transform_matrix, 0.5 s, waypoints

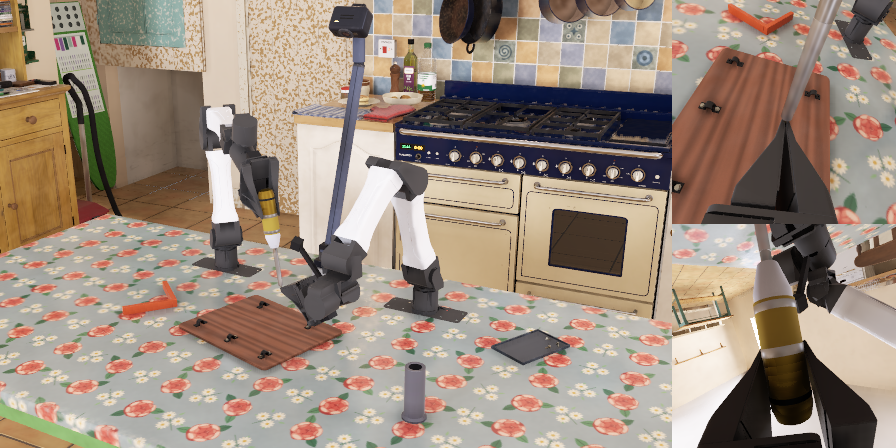R 332 35 1047, 54 77 -34, -80 59 7, 36. L 341 76 875, -18 -86 -47, -98 18 3, 1. Camera 1764 1012 1600, -83 -47 -32, -49 87 -1
right matrix: -0.257 -0.800 0.542 0.332 -0.230 0.595 0.770 0.035 -0.939 0.073 -0.337 1.047; gripper: 0.036
left matrix: -0.065 -0.982 -0.175 0.341 -0.469 0.185 -0.863 0.076 0.881 0.026 -0.473 0.875; gripper: 0.001

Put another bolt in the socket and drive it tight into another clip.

right matrix: -0.257 -0.800 0.542 0.332 -0.230 0.595 0.770 0.035 -0.939 0.073 -0.337 1.046; gripper: 0.026
left matrix: -0.068 -0.982 -0.174 0.341 -0.482 0.185 -0.857 0.077 0.874 0.026 -0.486 0.872; gripper: 0.000
